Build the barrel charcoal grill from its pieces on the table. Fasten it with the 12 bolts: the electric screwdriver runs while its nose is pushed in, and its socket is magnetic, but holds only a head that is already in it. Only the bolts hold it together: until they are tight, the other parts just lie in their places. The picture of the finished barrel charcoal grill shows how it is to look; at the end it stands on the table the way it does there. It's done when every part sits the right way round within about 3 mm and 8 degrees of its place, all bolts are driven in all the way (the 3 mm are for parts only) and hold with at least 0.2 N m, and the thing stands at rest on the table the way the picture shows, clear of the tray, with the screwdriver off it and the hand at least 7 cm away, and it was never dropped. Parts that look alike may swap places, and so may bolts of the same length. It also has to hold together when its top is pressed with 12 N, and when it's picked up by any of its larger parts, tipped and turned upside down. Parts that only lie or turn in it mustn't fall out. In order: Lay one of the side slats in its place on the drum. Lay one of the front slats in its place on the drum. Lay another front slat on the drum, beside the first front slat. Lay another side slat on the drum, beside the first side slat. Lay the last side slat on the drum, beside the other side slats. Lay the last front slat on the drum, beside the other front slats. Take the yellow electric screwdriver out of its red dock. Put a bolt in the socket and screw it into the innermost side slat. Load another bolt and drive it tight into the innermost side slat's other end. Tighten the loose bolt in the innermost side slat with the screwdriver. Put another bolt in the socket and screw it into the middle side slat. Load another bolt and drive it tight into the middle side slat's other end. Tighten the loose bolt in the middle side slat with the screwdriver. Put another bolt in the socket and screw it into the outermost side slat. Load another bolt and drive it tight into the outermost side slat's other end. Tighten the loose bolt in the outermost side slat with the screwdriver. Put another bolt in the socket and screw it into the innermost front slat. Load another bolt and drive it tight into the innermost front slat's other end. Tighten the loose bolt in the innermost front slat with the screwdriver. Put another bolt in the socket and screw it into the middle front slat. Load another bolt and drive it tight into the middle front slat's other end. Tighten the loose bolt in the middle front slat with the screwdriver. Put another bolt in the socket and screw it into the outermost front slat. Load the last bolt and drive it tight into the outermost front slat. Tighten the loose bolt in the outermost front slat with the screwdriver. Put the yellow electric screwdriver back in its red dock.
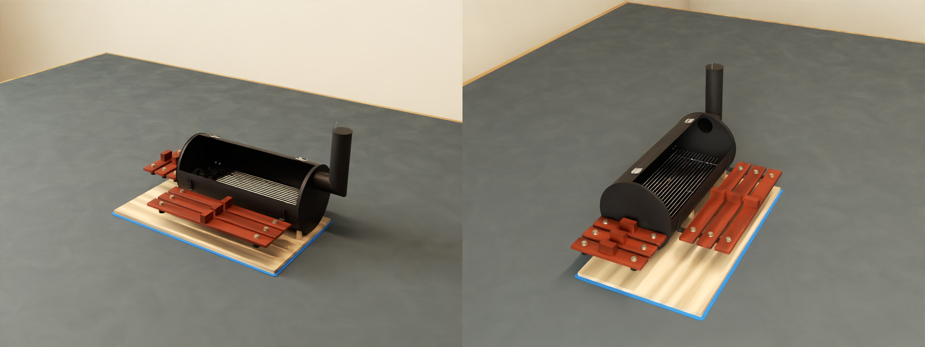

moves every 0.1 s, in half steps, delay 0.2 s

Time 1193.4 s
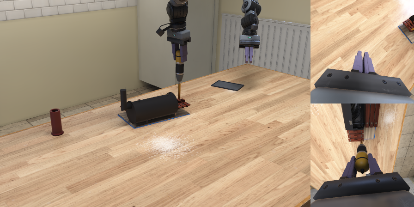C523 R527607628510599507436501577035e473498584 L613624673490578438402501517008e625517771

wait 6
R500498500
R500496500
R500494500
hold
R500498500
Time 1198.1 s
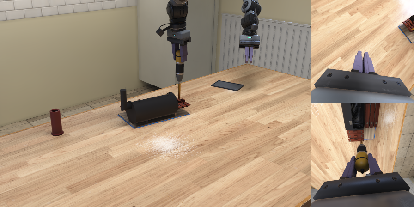C523 R527607628510599507436501577035e473498584 L613624673490578438402501517008e625517771

R500496500
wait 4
R501500498
R501502498
R498500499
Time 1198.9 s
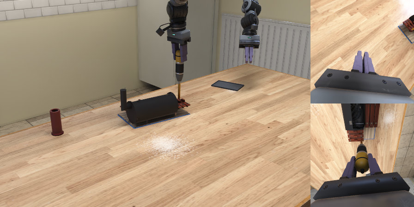C523 R527607628510599507436501577035e473498584 L613624673490578438402501517008e625517771

R497500497
R500502496
R503502497
R504500501e512496503
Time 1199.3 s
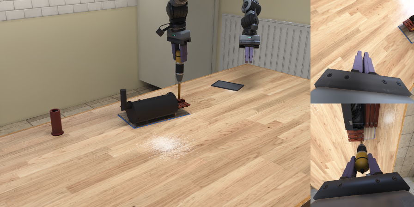C523 R527607627510599508436500577035e472498584 L613624673490578438402501517008e625517771

R502500505
R500500504
R499500504
R495500502
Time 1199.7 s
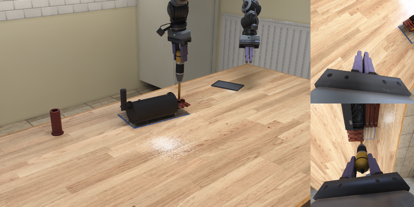C523 R527607628509599507436501577035e474497584 L613624673490578438402501517008e625517771

R496500500
R497500497
hold
R501500496
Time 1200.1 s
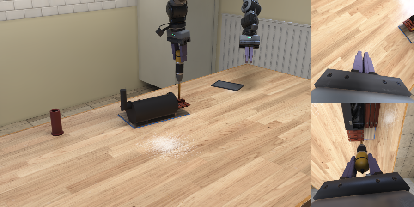C523 R527607628510599507436501577035e472497584 L613624673490578438402501517008e625517771

hold
R503500499
R504500501
R501500503
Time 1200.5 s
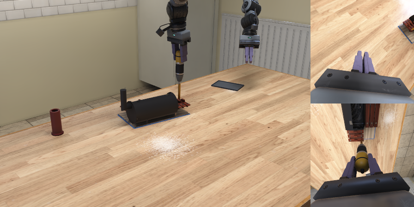C523 R527607627510599508436500577035e473497584 L613624673490578438402501517008e625516771

R499500504
R497500501
hold
hold
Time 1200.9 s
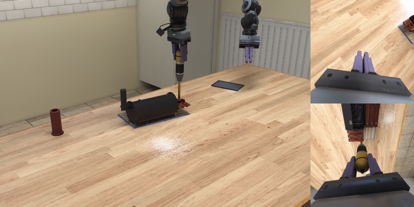C523 R527607628510599507436501577035e473497584 L613624673490578438402501517008e625517771

R501500498
hold
hold
hold
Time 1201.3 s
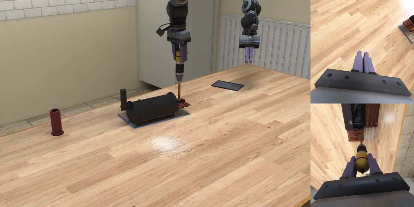C523 R527607628510599507436501577035e473497584 L613624673490578438402501517008e625516771

hold
hold
hold
hold
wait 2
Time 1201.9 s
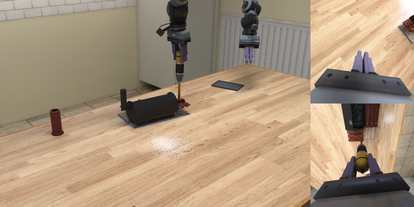C523 R527607628510599507436501577035e473497584 L613624673490578438402501517008e625517771

hold
hold
hold
hold
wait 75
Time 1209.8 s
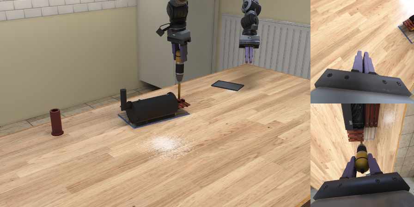C523 R527607628510599507436501577035e473497584 L613624673490578438402501517008e625517771

hold
hold
hold
hold
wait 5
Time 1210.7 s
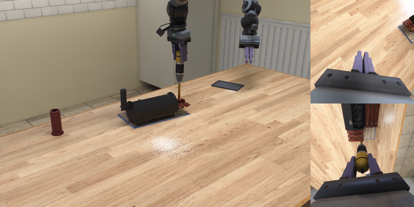C523 R527607628510599507436501577035e473497584 L613624673490578438402501517008e625517771

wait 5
R500502500
R500504500
R500506500
R500506500
hold
hold
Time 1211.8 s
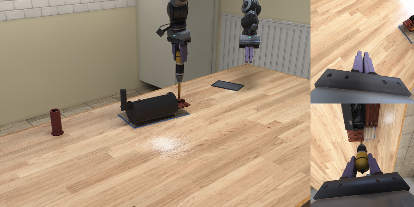C523 R527608628510599507436500577035e473498584 L613624673490578438402501517008e625516771

R500506500
hold
hold
hold
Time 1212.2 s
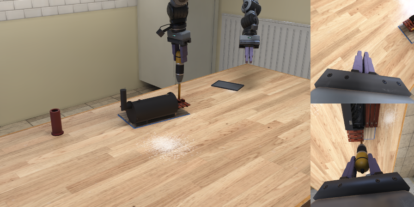C523 R527608628509599507436500577035e473498584 L613624673490578438402501517008e625517771

hold
hold
hold
R500506500
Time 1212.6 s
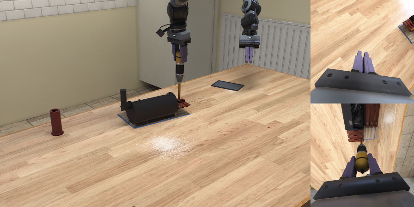C523 R527608628509599507436500577035e473498584 L613624673490578438402501517008e625517771

hold
hold
hold
hold
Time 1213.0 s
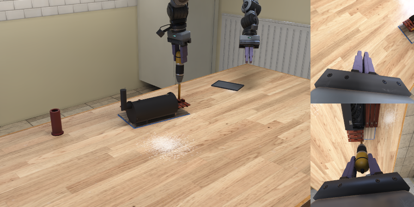C523 R527608628509599507436500577035e473498584 L613624673490578438402501517008e625517771

hold
hold
R500506500
hold
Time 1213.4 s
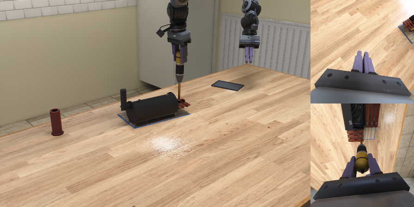C523 R527608628509599507436500577035e473498584 L613624673490578438402501517008e625517771

hold
hold
hold
hold
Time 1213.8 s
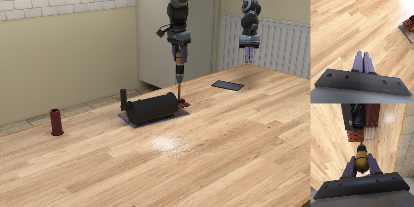C523 R527609628509599507436500577035e473498584 L613624673490578438402501517008e625517771

hold
hold
hold
R500506500
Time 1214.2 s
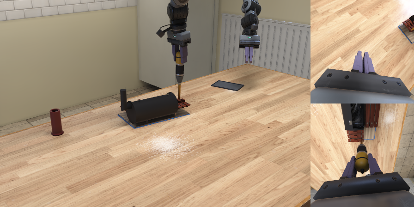C523 R527609628509599507436500577035e473498584 L613624673490578438402501517008e625517771

hold
hold
hold
hold
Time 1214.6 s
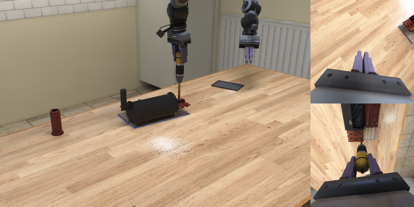C523 R527609628509599507436500577035e473498584 L613624673490578438402501517008e625516771

hold
hold
hold
hold
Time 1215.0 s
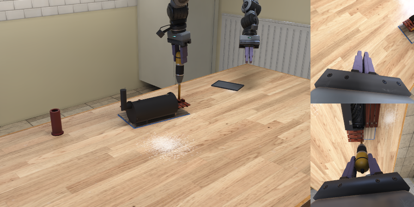C523 R527609628509599507436500577035e473498584 L613624673490578438402501517008e625517771

R500506500
hold
hold
hold
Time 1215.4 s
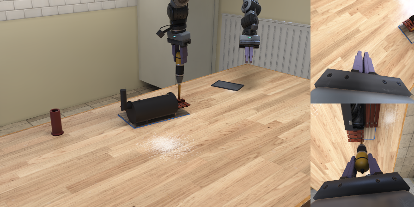C523 R527609628509599507436500577035e473499584 L613624673490578438402501517008e625516771

hold
hold
hold
hold
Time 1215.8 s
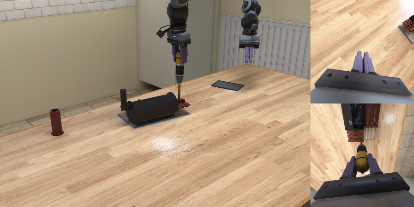C523 R527609628509599507436500577035e473499584 L613624673490578438402501517008e625516771

hold
hold
hold
hold
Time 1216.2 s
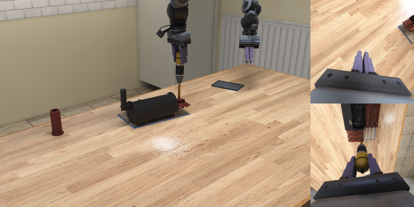C523 R527609628509599507436500577035e473499584 L613624673490578438402501517008e625516771

hold
hold
hold
hold
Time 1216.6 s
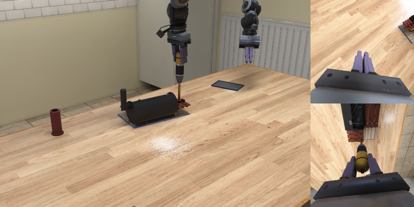C523 R527609628509599507436500577035e473499584 L613624673490578438402501517008e625516771

hold
hold
hold
hold
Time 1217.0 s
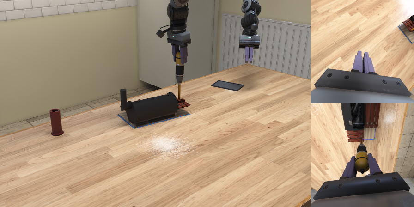C523 R527609628509599507436500577035e473499584 L613624673490578438402501517008e625516771

hold
hold
hold
R500500500
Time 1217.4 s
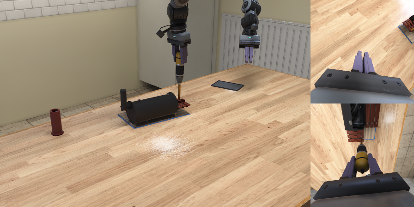C523 R527609628509599507436500577035e473499584 L613624673490578438402501517008e625516771

R500498500
R500496500
R500494500
R501490498
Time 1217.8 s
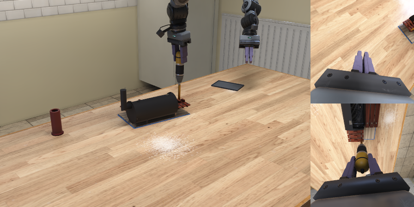C523 R527608628510599507436501577035e473498584 L613624673490578438402501517008e625517771

R501478496
R503460493
R512452481e498466493
R528454455
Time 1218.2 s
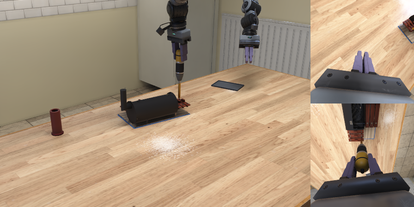C523 R527604627510599507436501577035e472496584 L613624673490578438402501517008e625516771

R537474439
R532510446
R523534464
R509534482e513514505
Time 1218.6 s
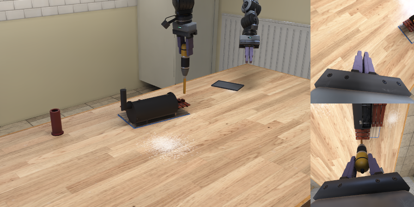C523 R534600616509599507436500577035e473491583 L613624673490578438402502517008e625517771

R502524494
R500514500
R498508499
R499506497
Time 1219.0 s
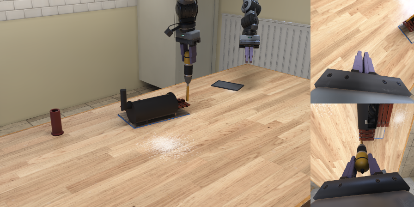C523 R535606614510599507436501577035e475494584 L613624673490578438402501517008e625516771

R499504497
R500502500
R500502500
R500502500
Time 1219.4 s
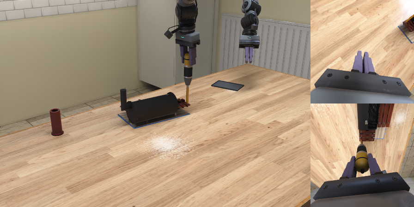C523 R535607614510599507436501577035e475495584 L613624673490578438402501517008e625516771

R501500498
R501500496
hold
R499498497
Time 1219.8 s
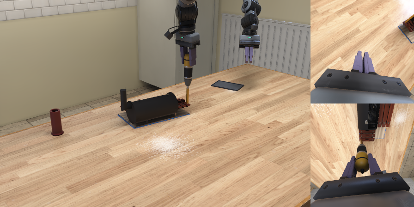C523 R535608614510599507436500577035e475495584 L613624673490578438402501517008e625516771

R496496499
R495496502
R499496504
R503498503
